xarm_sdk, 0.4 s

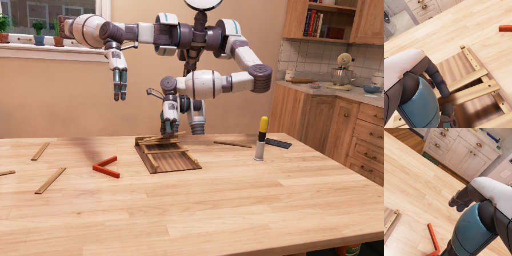R 598 -480 304, 0 0 -100, 100 0 0, 119, tips 21 -13 152, 30 130 154, 6 130 154. L 515 -264 81, 1 -12 -99, -100 -10 0, 7, tips 24 -37 134, 27 -73 136, 9 -56 79. Base. Camera 1828 -565 539, -91 30 -29, 29 95 8
right.set_servo_cartesian([597.8, -479.6, 304.4, 179.8, -0.2, 90.2])
right.set_gripper_position(850)
right.move_thumb(21.3, -13.5, 151.9)
right.move_index(29.9, 129.7, 153.6)
right.move_middle(5.7, 130.4, 154.5)
left.set_servo_cartesian([514.7, -264.4, 81.5, 179.7, -6.8, -84.4])
left.set_gripper_position(50)
left.move_thumb(24.3, -36.9, 133.7)
left.move_index(27.2, -72.9, 135.9)
left.move_middle(9.2, -55.7, 78.6)
base.move(0.0, 0.0, 0.0)

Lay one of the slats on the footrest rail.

right.set_servo_cartesian([597.6, -479.5, 304.5, 179.8, -0.2, 90.2])
right.move_thumb(21.3, -13.4, 152.0)
right.move_index(30.0, 129.5, 153.6)
right.move_middle(5.7, 130.2, 154.5)
left.set_servo_cartesian([514.4, -265.0, 68.1, 179.8, -6.9, -84.5])
left.set_gripper_position(0)
left.move_thumb(25.0, -41.9, 131.6)
left.move_index(28.0, -67.7, 133.5)
left.move_middle(9.3, -55.7, 78.6)
